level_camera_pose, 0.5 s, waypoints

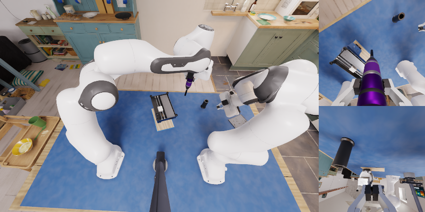R 475 759 492, -68 73 4, 4 9 -99, 3. L 193 491 532, -1 100 0, 89 1 -46, 37. Camera 901, 0 83 55, 100 0 0
R619690373432573504504509401003 L548623383499600500589501454037

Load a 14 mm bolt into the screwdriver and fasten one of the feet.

R572676379406529515486505401006 L548622383499600500589501454000
